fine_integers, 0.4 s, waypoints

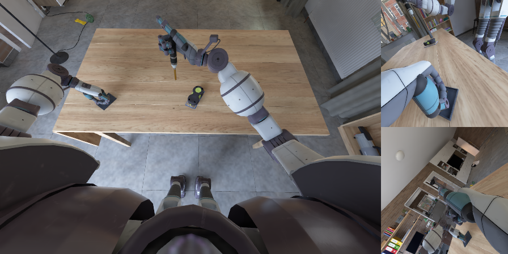R 558 168 1154, -42 90 6, 91 42 -1, 0, tips 84 117 98, 32 53 86, 7 50 81. L 528 599 773, -14 -7 -99, -13 99 -5, 0, tips 24 -49 132, 28 -65 135, 9 -55 83. Base. Camera 108 3 1504, 36 2 -93, 6 -100 0
55813,16763,115391,-8531,-13302,-8949,0,8428,11717,9836,3158,5252,8647,703,4975,8107,52801,59892,77290,1863,-29939,887,0,2424,-4907,13246,2782,-6521,13481,878,-5505,8267,0,0,0

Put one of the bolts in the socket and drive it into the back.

55808,16750,115423,-8560,-13367,-8938,0,8380,11809,9856,3195,5440,8432,686,5222,7832,53487,54144,78875,2774,-28093,1445,0,2522,-5192,13143,2797,-6320,13378,877,-5506,8255,70,-1,0
